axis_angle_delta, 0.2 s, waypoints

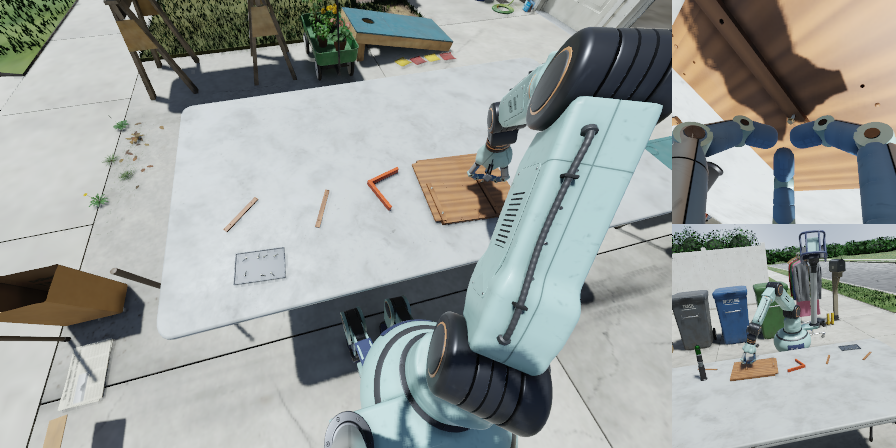R 404 -425 52, -6 -35 -94, 94 30 -18, 13, tips 0 -15 132, 12 7 133, -12 7 133. Base. Head -14 62. Camera 41 194 650, 46 -11 -88, -24 -97 0

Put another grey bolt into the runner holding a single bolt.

position: 0.0 0.3 0.0; rotation: 0.00 0.01 1.00 0.3; gripper: 1.3; thumb: 0.0 0.0 0.0; index: 0.1 0.0 0.0; middle: 0.0 0.1 0.0
head: -0.1 -0.1
